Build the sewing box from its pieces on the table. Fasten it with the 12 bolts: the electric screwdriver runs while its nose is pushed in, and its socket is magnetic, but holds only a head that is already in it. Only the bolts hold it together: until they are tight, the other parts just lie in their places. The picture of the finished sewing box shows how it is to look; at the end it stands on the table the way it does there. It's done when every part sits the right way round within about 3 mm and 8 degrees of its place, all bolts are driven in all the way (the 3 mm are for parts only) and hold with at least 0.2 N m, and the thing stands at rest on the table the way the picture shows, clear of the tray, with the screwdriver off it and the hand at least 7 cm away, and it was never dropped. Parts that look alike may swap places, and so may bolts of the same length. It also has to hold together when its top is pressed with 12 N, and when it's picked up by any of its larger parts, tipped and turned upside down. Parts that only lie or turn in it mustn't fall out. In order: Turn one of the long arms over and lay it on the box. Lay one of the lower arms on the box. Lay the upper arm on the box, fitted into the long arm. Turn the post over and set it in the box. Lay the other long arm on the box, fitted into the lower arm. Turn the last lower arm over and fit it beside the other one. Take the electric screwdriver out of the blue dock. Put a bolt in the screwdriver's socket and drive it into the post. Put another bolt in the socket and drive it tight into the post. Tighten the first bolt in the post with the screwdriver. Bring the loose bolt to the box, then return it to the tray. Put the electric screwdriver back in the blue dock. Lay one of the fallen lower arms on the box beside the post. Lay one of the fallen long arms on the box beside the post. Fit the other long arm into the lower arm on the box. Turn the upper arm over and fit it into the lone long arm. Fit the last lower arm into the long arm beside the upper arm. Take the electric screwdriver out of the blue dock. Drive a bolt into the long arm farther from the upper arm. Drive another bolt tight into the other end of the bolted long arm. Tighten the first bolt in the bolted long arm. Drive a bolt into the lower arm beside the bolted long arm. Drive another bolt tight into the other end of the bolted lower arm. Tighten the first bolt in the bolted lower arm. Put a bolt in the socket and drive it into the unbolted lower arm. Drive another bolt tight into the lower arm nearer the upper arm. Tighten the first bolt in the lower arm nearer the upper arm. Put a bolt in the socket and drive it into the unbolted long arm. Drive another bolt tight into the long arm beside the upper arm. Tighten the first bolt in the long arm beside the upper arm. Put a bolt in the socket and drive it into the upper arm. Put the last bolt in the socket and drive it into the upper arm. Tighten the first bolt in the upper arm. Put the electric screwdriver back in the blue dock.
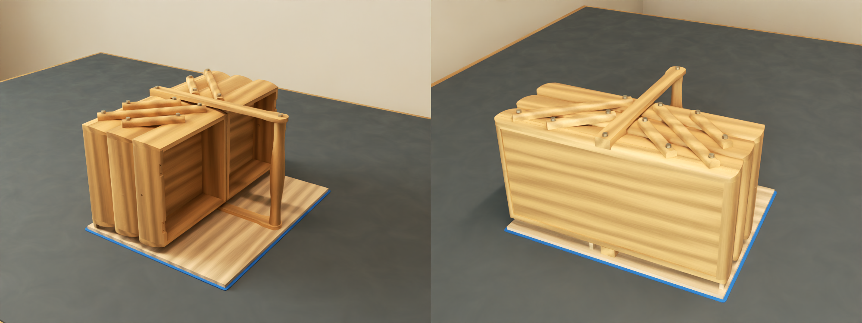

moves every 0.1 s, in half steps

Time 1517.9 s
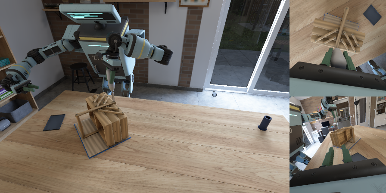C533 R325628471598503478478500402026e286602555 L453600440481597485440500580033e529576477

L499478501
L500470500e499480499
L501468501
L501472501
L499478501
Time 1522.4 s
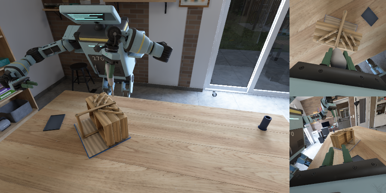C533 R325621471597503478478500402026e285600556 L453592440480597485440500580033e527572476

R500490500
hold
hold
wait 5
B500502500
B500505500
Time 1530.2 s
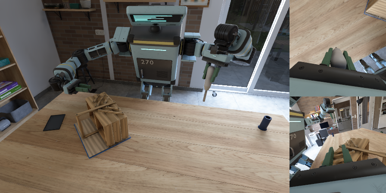C533 R419616451597503478478500403026e381598537 L581589421480597485440500580033e643573469

R487482504 L605510505e560504565
R484478504 L602512505
R483476505 L602514505
R480474505 L599516505
R480480505 L600520503
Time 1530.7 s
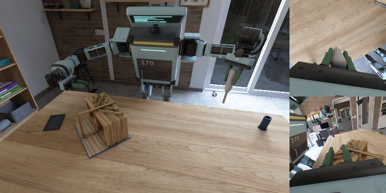C533 R415610452597503478478500403026e380596538 L609593423480597486440500580033e656575486

R477480505 L600520503
R477480505 L600520503
R476480507 L600522503
R476480507 L602524505
R476480507 L600526506
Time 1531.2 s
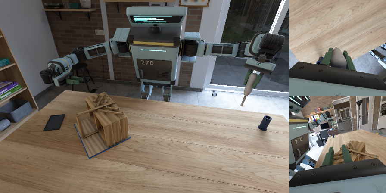C533 R408605453597503478478500403026e379594538 L637600425480597486440499580033e662576501

R479482507 L597526506
R477484505 L597528506
R480486505 L597530506
R482488504 L596534505
R484488504 L595536506
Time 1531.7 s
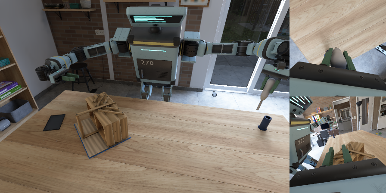C533 R402601455597503478478500403026e379593538 L663609427480597486440499580033e664576508

R486490503e501490496 L593540505
R487492504 L586542503
R489494503 L575540503
R493498501 L557536501
R496494501 L533522499
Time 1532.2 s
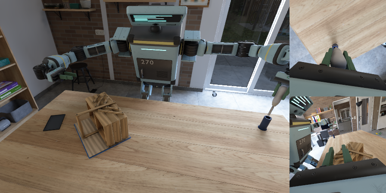C533 R400599455597503478478500403026e379592537 L683620428480597486440499580033e664576506

R496496501 L514514500
L506504500
hold
hold
hold
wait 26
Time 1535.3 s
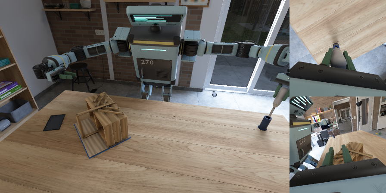C533 R399598455597503478478500403026e379591537 L685621428480597486440500580033e664576505

L500500503
L500502503
L500508503
L501514504
L503520506
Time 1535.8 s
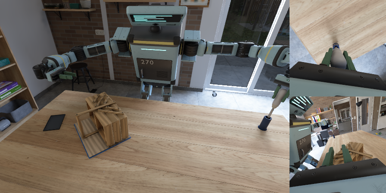C533 R399598455597503478478500403026e379591537 L685624429480597486440500580033e664576506

L501526504
L500534503
L500540503
L500542503
L500542500
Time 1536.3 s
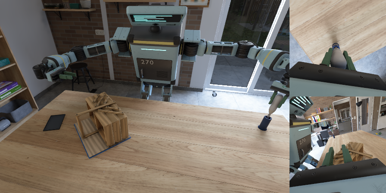C533 R399598455597503478478500403026e379591537 L685635429480597486440500580033e664576507

L500538500
L500532500
L500522500
L500514500
L500506500
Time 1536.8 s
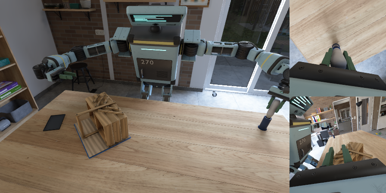C533 R399598455597503478478500403026e379591537 L685642429480597486440499580033e664577506

hold
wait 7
L499500501
L499502501
L501504501
L501504501
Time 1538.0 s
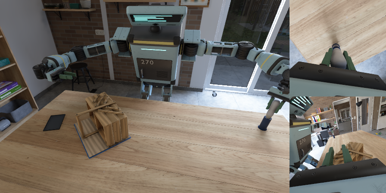C533 R399598455597503478478500403026e379591537 L685643429480597486440500580033e664577506

L500504500
L500502500
L500502500
L500504500
L500504500
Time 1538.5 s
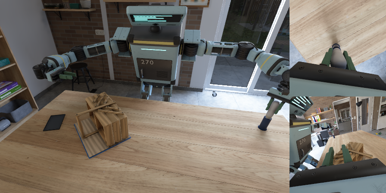C533 R399598455597503478478500403026e379591537 L685644429480597486440500580033e664578506

L499504501
hold
L497502500
hold
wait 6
L497502500500500503523
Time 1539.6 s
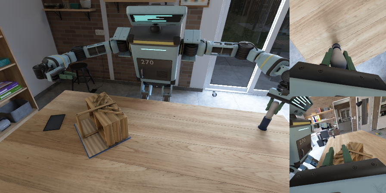C533 R399598455597503478478500403026e379591537 L685645429481597486440500580034e664578506

hold
hold
hold
L501496501
L504488501
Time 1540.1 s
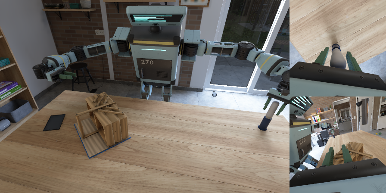C533 R399598455597503478478500403026e379591537 L685645429480597486440499580056e664578506

L507474504
L508460506
L510452507500500500505
L510448507
L511448509
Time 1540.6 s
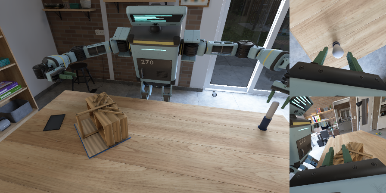C533 R399598455597503478478500403026e379591537 L687633431480597486440499580061e664576508

L511448509
L510456507
L504470504
L503484503500500500503
hold
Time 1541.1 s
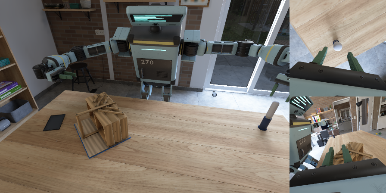C533 R399598455597503478478500403026e379591537 L689624433480597485440500580064e664575509

L500500500500500500495
hold
hold
L500500500
hold
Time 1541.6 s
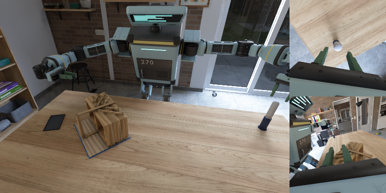C533 R399598455597503478478500403026e379591537 L689624433480597485440500580059e664575509

hold
hold
hold
hold
hold
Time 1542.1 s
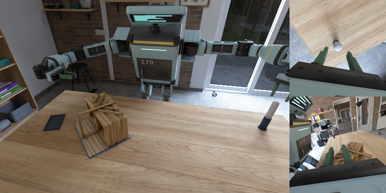C533 R399598455597503478478500403026e379591537 L689624433480597485440500580059e664575509

done
